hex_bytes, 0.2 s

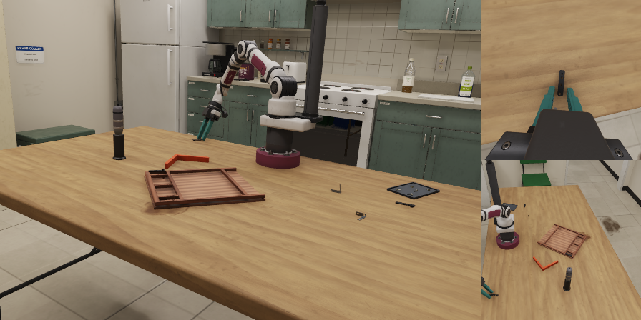R -162 392 1815, -35 88 -31, -66 0 75, 24. Camera 406, 1 26 96, 100 -5 0

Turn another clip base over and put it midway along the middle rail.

7FC8018067FC80B7FCBB2
